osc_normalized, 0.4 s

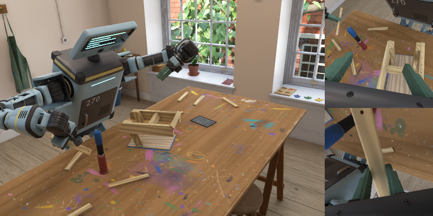R 343 -381 235, -47 40 -79, 15 -84 -52, 27. L 457 142 410, -49 -61 -63, -44 79 -42, 97. Base. Camera 1383 -965 868, -59 70 -40, 78 62 -6

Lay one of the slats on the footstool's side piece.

[0.143, 0.499, 0.313, 0.168, 0.311, -0.212, 1.00, -0.014, -0.044, -0.036, -0.156, 0.380, 0.137, -0.64, 0.000, 0.000, 0.000]
